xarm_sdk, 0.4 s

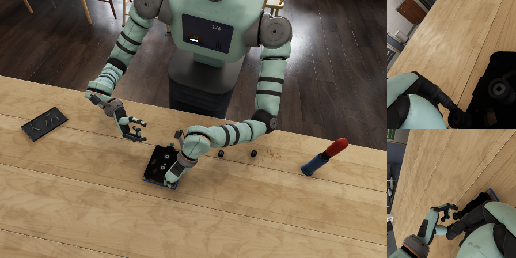R 526 -74 944, 0 98 21, 57 17 -80, 21, tips 13 16 104, 13 63 106, 5 36 62. L 599 56 806, -1 0 -100, -94 35 0, 16, tips 13 -19 105, 13 -59 105, 5 -36 60. Base. Camera 846 158 1554, -53 -12 -84, -32 94 7
right.set_servo_cartesian([525.6, -74.0, 943.8, -75.5, -34.0, -8.3])
right.set_gripper_position(226)
right.move_thumb(12.8, 15.8, 104.4)
right.move_index(12.8, 63.3, 105.8)
right.move_middle(5.1, 36.4, 62.3)
left.set_servo_cartesian([598.6, 56.1, 805.7, 179.7, -0.3, -110.5])
left.set_gripper_position(171)
left.move_thumb(13.1, -19.0, 104.8)
left.move_index(13.0, -59.4, 105.2)
left.move_middle(5.3, -36.1, 59.7)
base.move(0.0, 0.0, 0.0)

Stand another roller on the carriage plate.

right.set_servo_cartesian([525.7, -74.1, 943.8, -75.6, -34.0, -8.2])
right.move_thumb(12.8, 16.0, 104.5)
right.move_index(12.4, 62.9, 105.7)
right.move_middle(4.8, 36.7, 61.7)
left.set_servo_cartesian([598.7, 55.8, 809.5, 179.8, -0.3, -110.5])
left.set_gripper_position(110)
left.move_thumb(13.1, -22.0, 104.8)
left.move_index(13.0, -57.7, 105.2)
left.move_middle(4.9, -36.2, 61.2)
base.move(0.0, -0.2, 0.0)
